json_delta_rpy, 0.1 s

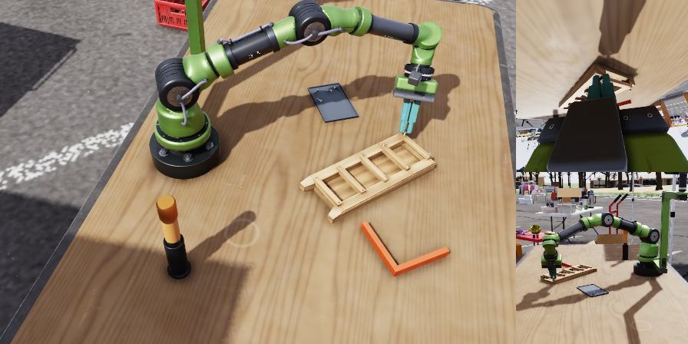R 519 185 49, 1 -48 -88, 100 2 0, 6. Camera 374 -795 888, -16 65 -74, 97 24 1

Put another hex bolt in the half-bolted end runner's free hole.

{"arm": {"position": {"x": -1.0, "y": -0.2, "z": -1.0}, "grip": 0.06}}
